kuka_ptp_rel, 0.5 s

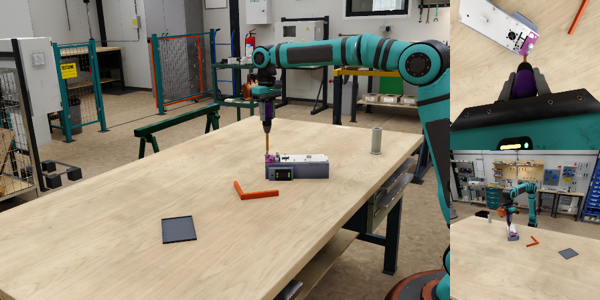R joints 14 14 81 -1 86 12, 777 -180 982, 0 0 -100, 43 90 0, 34. Base. Camera 190 1312 1361, 44 -85 -30, -89 -45 -5

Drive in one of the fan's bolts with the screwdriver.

GRIP(1.2)
